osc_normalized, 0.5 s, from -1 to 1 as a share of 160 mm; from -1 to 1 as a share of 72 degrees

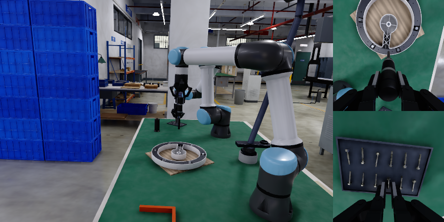R 381 -700 33, 0 -1 -100, 87 -49 0, 9. L 396 -102 320, 0 0 -100, 100 0 0, 29. Camera 462 1150 542, 1 -97 -23, -100 -2 3

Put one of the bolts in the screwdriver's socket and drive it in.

[0.000, 0.002, -0.025, 0.000, 0.000, 0.000, 0.77, 0.000, 0.000, 0.000, 0.000, 0.000, 0.000, 1.00]
